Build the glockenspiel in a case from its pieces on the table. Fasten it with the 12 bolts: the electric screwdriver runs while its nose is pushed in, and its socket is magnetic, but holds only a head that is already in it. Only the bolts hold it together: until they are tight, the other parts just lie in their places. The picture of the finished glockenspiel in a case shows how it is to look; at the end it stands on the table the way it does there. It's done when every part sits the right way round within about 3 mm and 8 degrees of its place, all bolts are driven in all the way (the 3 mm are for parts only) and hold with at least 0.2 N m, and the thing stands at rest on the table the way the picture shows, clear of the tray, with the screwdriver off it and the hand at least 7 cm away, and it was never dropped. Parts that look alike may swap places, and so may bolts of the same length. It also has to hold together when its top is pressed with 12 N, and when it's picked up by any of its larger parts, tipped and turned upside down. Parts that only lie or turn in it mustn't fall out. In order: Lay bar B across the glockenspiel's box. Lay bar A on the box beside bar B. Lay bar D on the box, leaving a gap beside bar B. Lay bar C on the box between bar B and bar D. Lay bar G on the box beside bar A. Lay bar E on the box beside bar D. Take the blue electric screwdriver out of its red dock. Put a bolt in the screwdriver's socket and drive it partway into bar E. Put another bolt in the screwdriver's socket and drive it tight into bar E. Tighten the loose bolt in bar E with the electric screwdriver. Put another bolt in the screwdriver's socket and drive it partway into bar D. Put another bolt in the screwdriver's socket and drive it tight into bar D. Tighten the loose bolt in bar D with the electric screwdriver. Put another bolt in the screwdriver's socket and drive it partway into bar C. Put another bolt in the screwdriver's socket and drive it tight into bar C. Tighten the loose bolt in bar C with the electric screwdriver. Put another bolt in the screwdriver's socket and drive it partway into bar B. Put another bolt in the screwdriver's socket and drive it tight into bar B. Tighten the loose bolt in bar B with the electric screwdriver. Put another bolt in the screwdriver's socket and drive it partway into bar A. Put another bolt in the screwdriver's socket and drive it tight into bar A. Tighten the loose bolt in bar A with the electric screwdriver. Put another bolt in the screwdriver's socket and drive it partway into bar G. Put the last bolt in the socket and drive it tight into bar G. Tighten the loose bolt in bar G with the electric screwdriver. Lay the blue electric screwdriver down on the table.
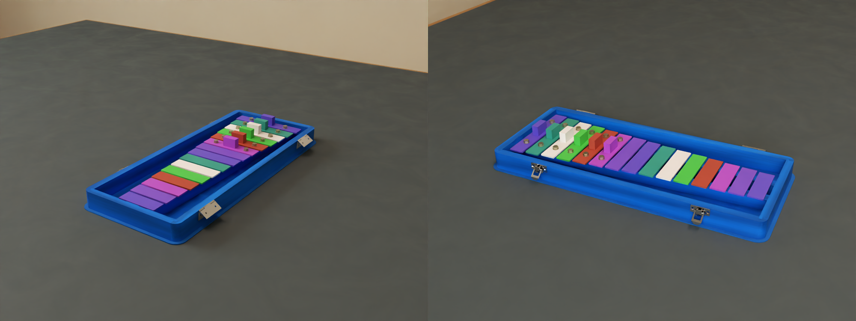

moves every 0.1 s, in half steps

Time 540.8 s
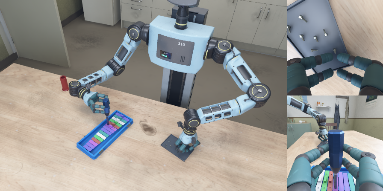C542 R455714460584507446445501416022t519482629i519520631m481520631r481482630e460708548 L556743421501599488590504543006t519511609i519489609m481489609r481511609e629667440

R501506502
R501506502
R501506502
R501506502
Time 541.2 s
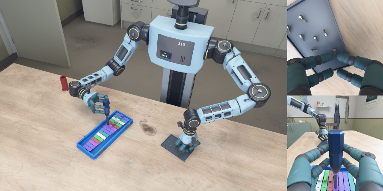C542 R455714460584507446445501416022t519482629i519520631m481520631r481482630e460708548 L556743421501599488590504543006t519511609i519489609m481489609r481511609e629667440

R501508502
hold
hold
R503508501
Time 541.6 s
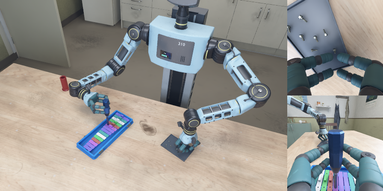C542 R455714460584507446445501416022t519482629i519520631m481520631r481482630e460708548 L557743421501599488590504543006t519511609i519489609m481489609r481511609e629667440

hold
R500508500
R500508500
hold
